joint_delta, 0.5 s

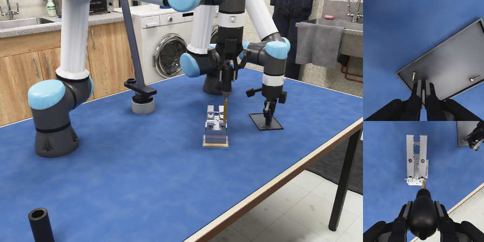R joints 32 13 86 98 88 -103, 468 10 272, -4 2 -100, 71 71 -1, 35. L joints 4 11 130 141 90 25, 479 258 33, 0 0 -100, -36 93 0, 4. Camera 1119 -760 592, -68 59 -44, 66 75 -1

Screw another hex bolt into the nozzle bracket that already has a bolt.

R500500504504500500465 L499496509501503499503
